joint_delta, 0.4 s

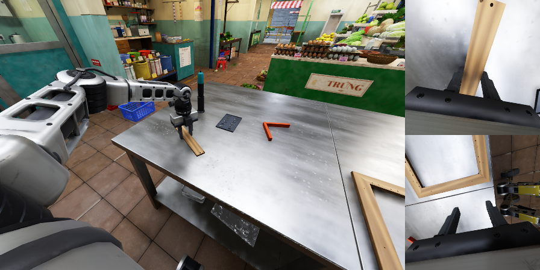R joints 86 62 -68 114 -84 107 -34, 392 -269 931, 1 0 -100, -100 6 -1, 58. L joints 93 46 -111 70 -81 73 -100, 534 339 772, 0 0 -100, 85 -53 0, 38. Torso joints 301. Base. Head 27 39. Camera 116 39 1185, 69 35 -63, 45 -89 0

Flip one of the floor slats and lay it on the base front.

R495503509493516487472500 L514505504508501515503490
